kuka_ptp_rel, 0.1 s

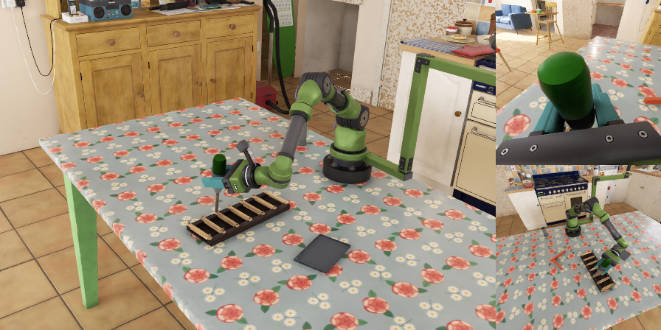R joints -16 53 12 77 -118 102 -96, 567 16 151, 41 -87 -28, -86 -47 22, 42. Camera 1245 1129 814, -53 -73 -43, -82 58 2

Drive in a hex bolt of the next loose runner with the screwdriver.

PTP_REL {A1 -2.19, A2 2.20, A3 -2.20, A4 -2.58, A5 -0.75, A6 1.87, A7 -3.01}
GRIP(32.6)
